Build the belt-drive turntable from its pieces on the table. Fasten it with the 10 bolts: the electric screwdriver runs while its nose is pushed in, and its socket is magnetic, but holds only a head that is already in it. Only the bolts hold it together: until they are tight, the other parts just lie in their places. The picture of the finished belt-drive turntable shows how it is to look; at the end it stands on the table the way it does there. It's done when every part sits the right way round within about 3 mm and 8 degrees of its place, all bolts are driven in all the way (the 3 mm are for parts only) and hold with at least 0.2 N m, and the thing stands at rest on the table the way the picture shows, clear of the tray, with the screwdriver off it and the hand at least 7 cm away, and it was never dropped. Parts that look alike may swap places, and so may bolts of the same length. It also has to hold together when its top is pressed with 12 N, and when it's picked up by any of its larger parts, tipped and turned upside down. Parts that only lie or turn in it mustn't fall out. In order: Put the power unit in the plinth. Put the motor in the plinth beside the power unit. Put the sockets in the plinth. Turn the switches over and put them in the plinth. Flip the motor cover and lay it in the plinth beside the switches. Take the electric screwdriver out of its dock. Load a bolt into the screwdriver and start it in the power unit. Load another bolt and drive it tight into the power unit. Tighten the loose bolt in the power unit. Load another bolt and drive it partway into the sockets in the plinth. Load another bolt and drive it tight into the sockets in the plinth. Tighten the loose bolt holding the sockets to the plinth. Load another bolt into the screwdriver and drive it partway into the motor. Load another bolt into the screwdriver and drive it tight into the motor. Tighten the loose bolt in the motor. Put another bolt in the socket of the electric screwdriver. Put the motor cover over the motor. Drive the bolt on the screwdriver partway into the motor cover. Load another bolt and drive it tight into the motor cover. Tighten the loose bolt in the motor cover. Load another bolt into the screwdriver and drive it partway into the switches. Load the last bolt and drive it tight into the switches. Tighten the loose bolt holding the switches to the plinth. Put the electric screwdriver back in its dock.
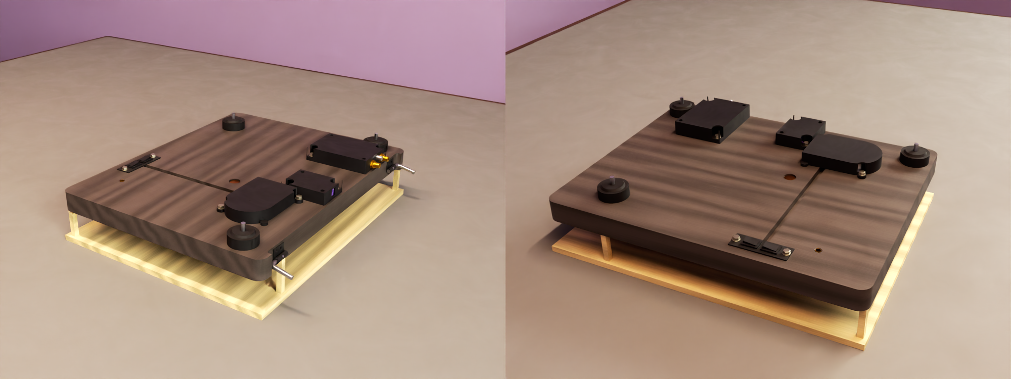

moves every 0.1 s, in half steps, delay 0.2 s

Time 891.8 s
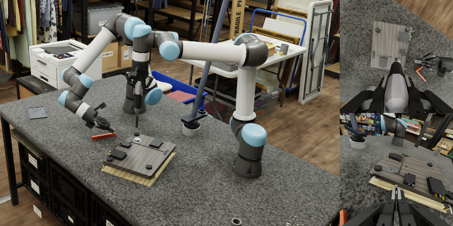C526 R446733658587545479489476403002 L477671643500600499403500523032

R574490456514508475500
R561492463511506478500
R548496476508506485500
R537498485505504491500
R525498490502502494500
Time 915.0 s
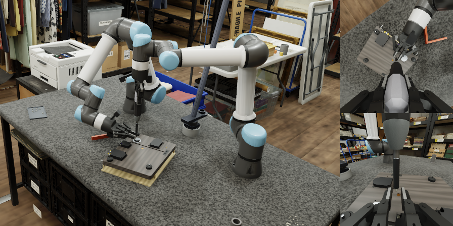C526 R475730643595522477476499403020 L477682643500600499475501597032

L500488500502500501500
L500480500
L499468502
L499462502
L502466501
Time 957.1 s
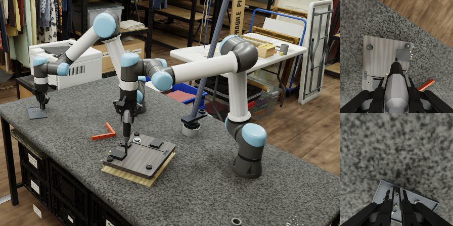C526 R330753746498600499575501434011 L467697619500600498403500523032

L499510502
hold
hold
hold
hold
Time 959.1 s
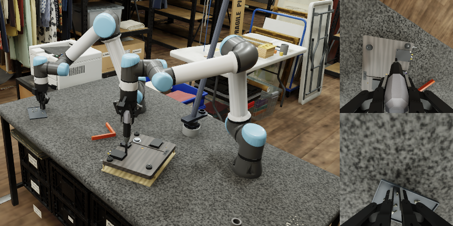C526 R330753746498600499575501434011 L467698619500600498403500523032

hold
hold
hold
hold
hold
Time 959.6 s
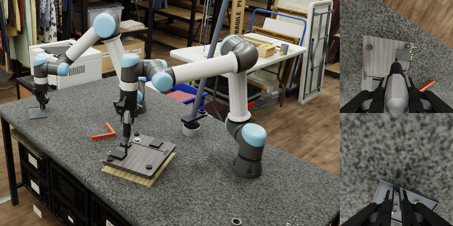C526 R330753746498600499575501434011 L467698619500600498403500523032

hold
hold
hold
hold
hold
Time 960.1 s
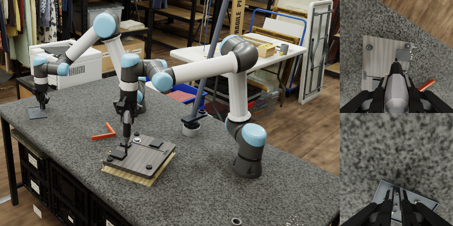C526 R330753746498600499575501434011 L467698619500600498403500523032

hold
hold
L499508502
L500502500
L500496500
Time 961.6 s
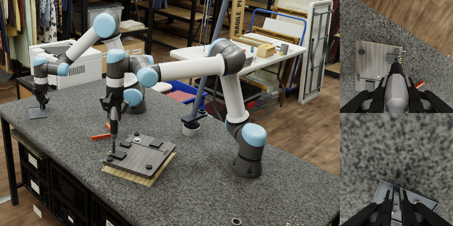C526 R330753746498600500575501434010 L452693616500600499403500523032

L494500498
L500500500
hold
L500500500
L500500500
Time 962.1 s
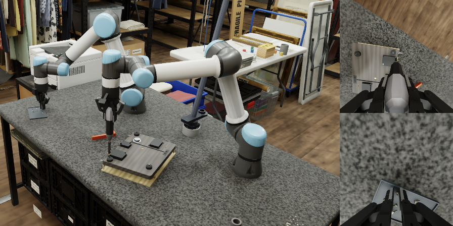C526 R330753746498600499575501434011 L448694615499600499403500524032

L500502500
hold
L500502500
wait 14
L500498500
L498498499
L498496499
L501498498
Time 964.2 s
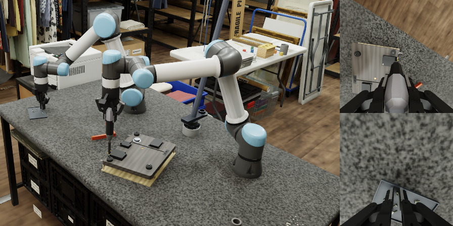C526 R330753746498600499575501434011 L448694615499600499403500523032

hold
L502498501
hold
L500498503
L499498502
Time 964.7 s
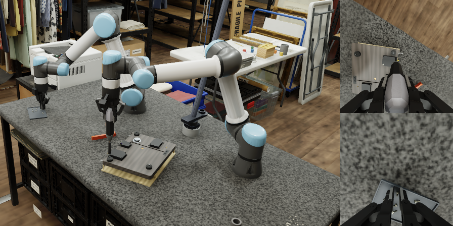C526 R330753746499600499575501434011 L449694615499600499403499523032

hold
L497500500
hold
L498500499
L500500497500500500500
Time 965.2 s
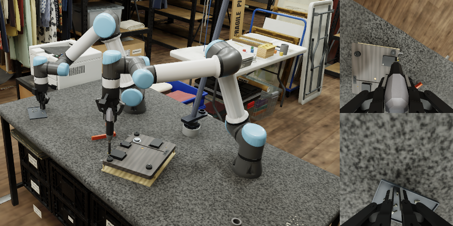C526 R330753746498600499575501434011 L448695615499600499403500524032

hold
L502500501
hold
hold
L500496500
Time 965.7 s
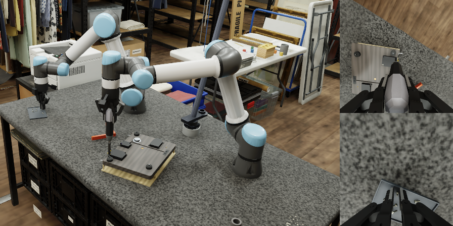C526 R330753746498600499575501434011 L448695615500600499403500523032

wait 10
L500498500
L500506500
L498512499
L498516499
L500518497
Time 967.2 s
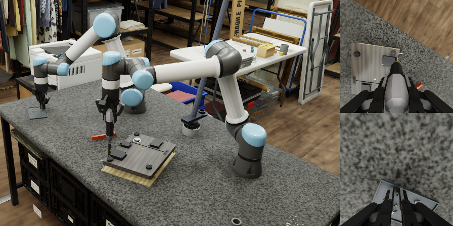C526 R330753746498600499575501434011 L448696615499600499403500524032

L501514498
hold
L502508501
hold
hold
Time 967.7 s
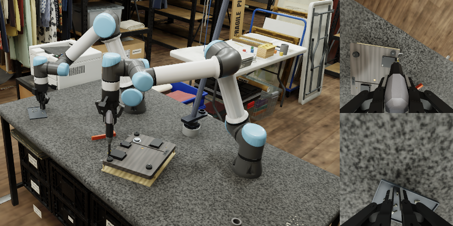C526 R330753746498600499575501434011 L448697615500600499403500523032

L500510500
hold
hold
L500510500
hold
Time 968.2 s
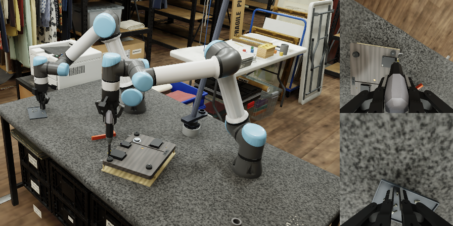C526 R330753746498600499575501434011 L448697615500600499403500523032

hold
hold
L500512500
hold
L500512500
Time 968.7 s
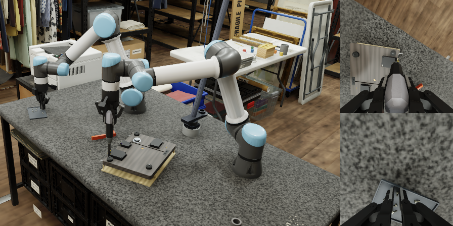C526 R330753746498600499575501434011 L448698615500600499403500523032

hold
hold
hold
L500510500
hold
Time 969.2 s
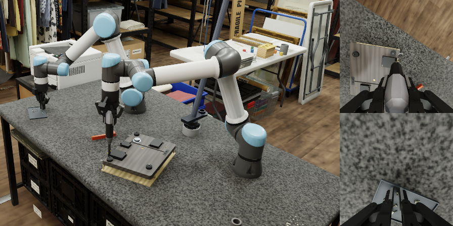C526 R330753746498600499575501434011 L448698615500600499403500523033

hold
hold
hold
hold
hold
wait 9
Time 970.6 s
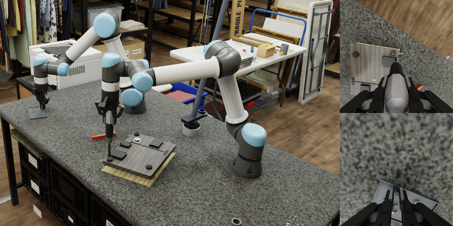C526 R330753746498600499575501434011 L448698615500600499403500523033

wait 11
R500506500 L500504500
R500502500 L500498500
R498494496 L502492501
R495482493499500502503 L503484503
R491472489 L508470507
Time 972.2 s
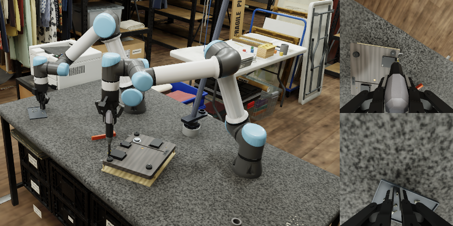C526 R330753746499600500575501434010 L448697615500600499403500523033

R486470488499500502497 L515458513
R488476489497500503500 L527456527
R495486493 L539454537
R498494496 L553450549
L562450557
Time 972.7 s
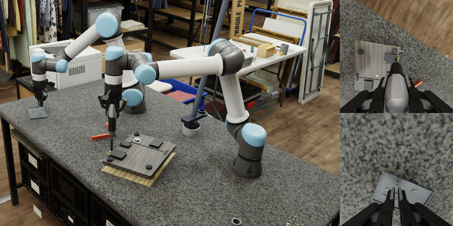C526 R327747743497600498575501434007 L452690618500600499403500524033

L563450561
L563454558
L559458554
L551462548
L536474537
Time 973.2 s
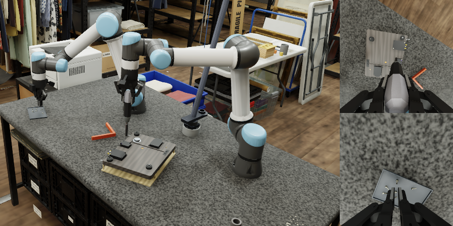C526 R327747743497600498575501434007 L468677633499600498403500524033

L526484525
L514492515
L506494505
hold
L500500500
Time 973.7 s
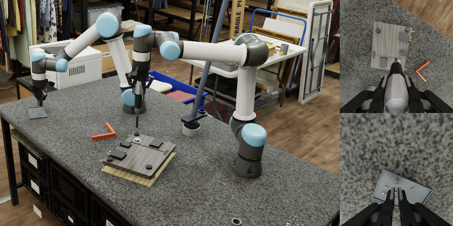C526 R327746743497600498575501434007 L477671642499600498403500524033

hold
L498502499
hold
L497500500
hold
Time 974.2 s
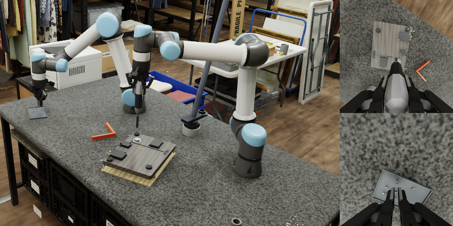C526 R327746743497600498575501434007 L477672643499600499403500524033

hold
L500498500
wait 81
R498504499
R498510499500502500500
R500518497
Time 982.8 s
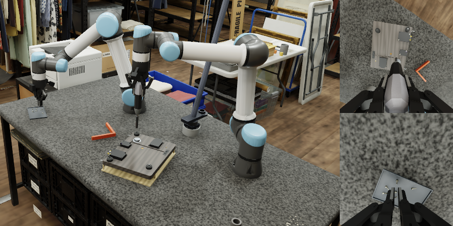C526 R327746743497600498575501434007 L477672643500600499403500524033

R500524497500504500500
R500524497
R500520497500502500500
R501514498
R500508500
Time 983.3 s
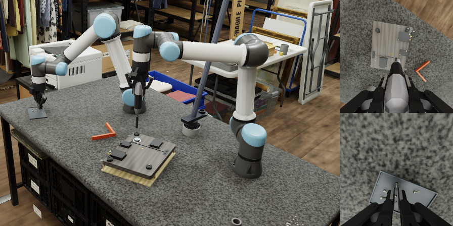C526 R327752742497600498574501432007 L477672643499600499403500524033

R500506500
R500504500
R500504500
hold
R500502500
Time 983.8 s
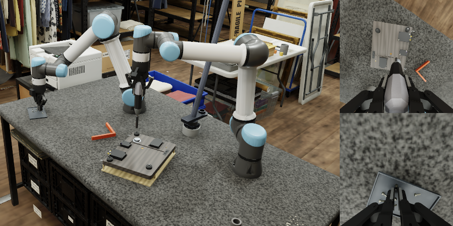C526 R327754742497600498573501432007 L477672643500600499403500524033

R500502500500500500493
hold
hold
hold
hold
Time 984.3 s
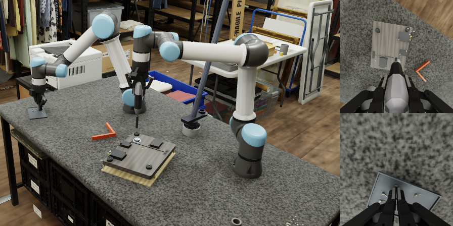C526 R327754742497600498573501432001 L477672643500600499403500524033

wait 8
R502502501500500500514
hold
R500502500500500500495
hold
R500502500500500500486
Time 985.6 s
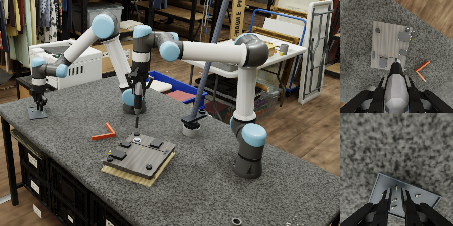C526 R327754742497600498573501432020 L477672643500600499403500524033

hold
hold
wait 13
R500498500
R500494500
R500488500
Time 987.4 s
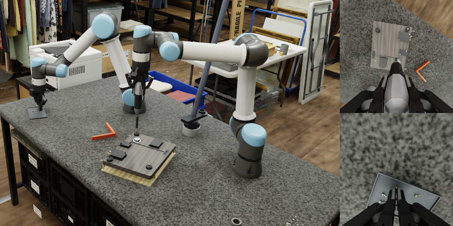C526 R327754742497600498573501432002 L477672643500600499403500524033

R503484497500502500500
R512480492500504497500
R524478484498504493500
R541480472498508487500
R557484459498512485500
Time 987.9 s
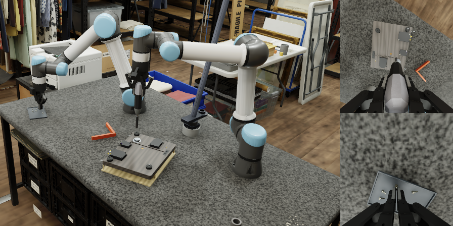C526 R328751741498600498572500431002 L477672643500600499403500524033

R570486450497514479500
R581488444497516476500
R586488442497518476500
R586488442498518475500
R585488439498518472500
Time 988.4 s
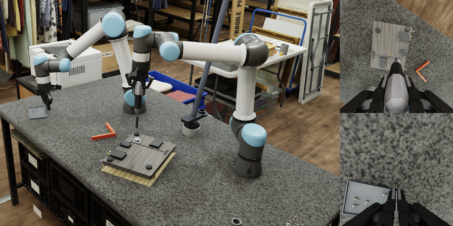C526 R345747730513599495563488423002 L477672643500600499403500524033

R582486437497518473500
R584488438500518473500
R584490441500516473500
R584490441500516473500
R588488439501516472500
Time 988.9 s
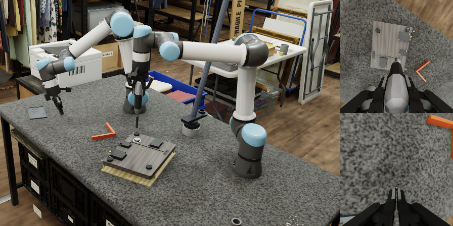C526 R369744713534594490544475414002 L477672643500600499403500524033

R587488441502516473500
R587488441502516473500
R585490439504516471500
R584490438504514471500
R584488438505514473500
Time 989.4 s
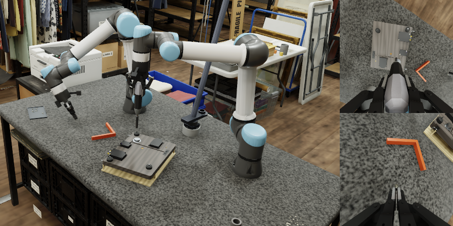C526 R393741697553583485524468408002 L477672643500600499403500524033

R584486438505514473500
R584486441507514471500
R583488445507512471500
R586488445507512471500
R587490443507512471500
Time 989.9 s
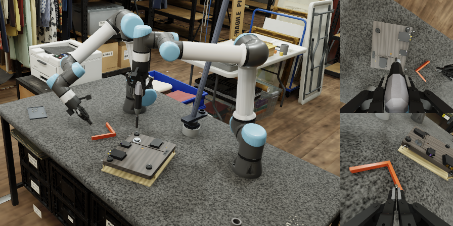C526 R414738682569570483506470405002 L477672643500600499403500524033

R587490441508512473500
R585490439508512473500
R585490439509510471500
R585488439509508471500
R587486438509508471500
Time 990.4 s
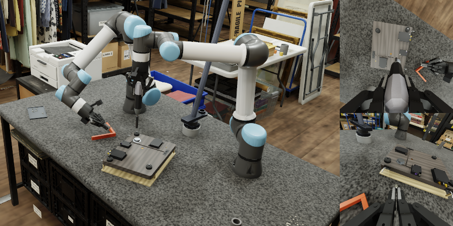C526 R438735666583552480490479403002 L477672643500600498403500524033

R580486440508508473500
R574488446508508475500
R568490453509506478500
R554494465506504484500
R540496476502504489500
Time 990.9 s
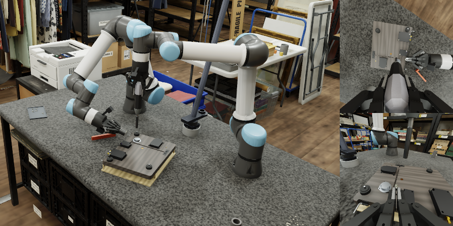C526 R463731649593530478479494402002 L477672643500600498403500524033

R525498487
R514500493500500497500
R508500497
hold
hold
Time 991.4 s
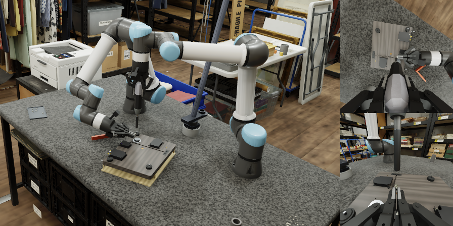C526 R473730643595522477477498403002 L477672642500600499403500523033

hold
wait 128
L500504500
L499516502
L499524502
L500524500
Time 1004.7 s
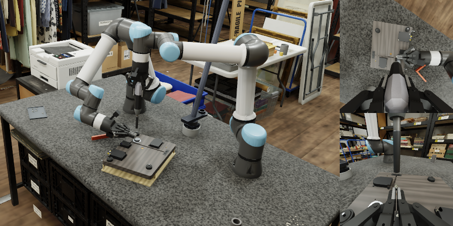C526 R474730643595522477477498403002 L477673643499600499403500524033

L500518500
L500512500
R500498500 L500506500
L500504500
L500502500
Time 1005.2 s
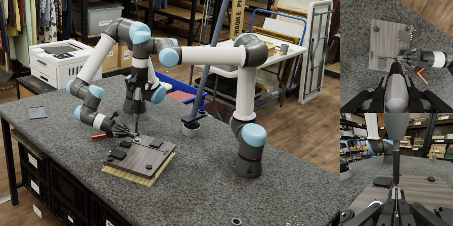C526 R474730643595522477477498403002 L477679643500600499403500524033

L500502500
hold
L500500500
hold
L501500498
hold
L498500499
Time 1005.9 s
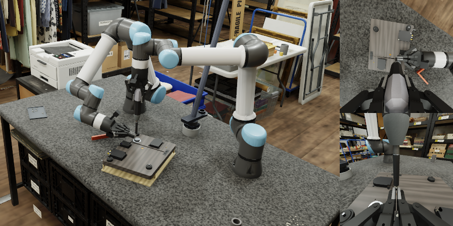C526 R474730643595522477477498403002 L477680643500600499403500524033

L496500499
L496500502
hold
L502500504
L503500503
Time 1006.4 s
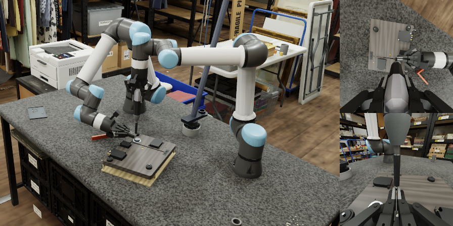C526 R474730643595522477477498403002 L476680643500600499403500523033

L504500498
L501498496
L498498496
L496500499
hold
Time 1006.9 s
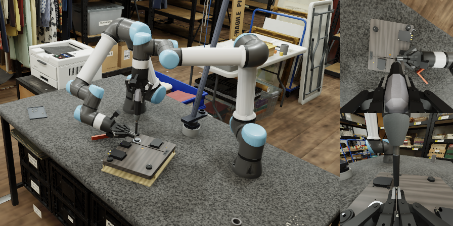C526 R474729643595522477477498403002 L477680643499600499403499524033

L499500502
L502500504
L503500503
hold
L501500498
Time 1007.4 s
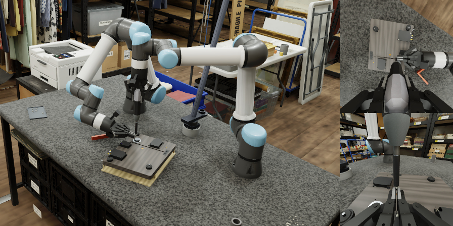C526 R474730643595522477477498403002 L476680643500600498403500523033

L500500497
L498500499
L497500500
L499500502
hold
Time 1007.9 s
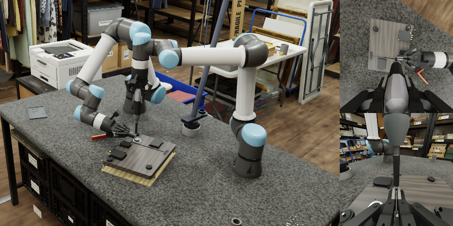C526 R474730643595522477477499403002 L477680643499600499403500524033

L502500501
hold
L502500501500518500500
L500500500500554500500
L500500500500582500500
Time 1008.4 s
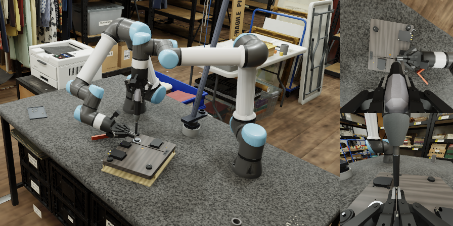C526 R474730643595522477477498403002 L477680643499600498403500523033

L500500500500594500500
L499502502500598500500
L497502500501600498500
L498502499501600498500
L500502500502598501500
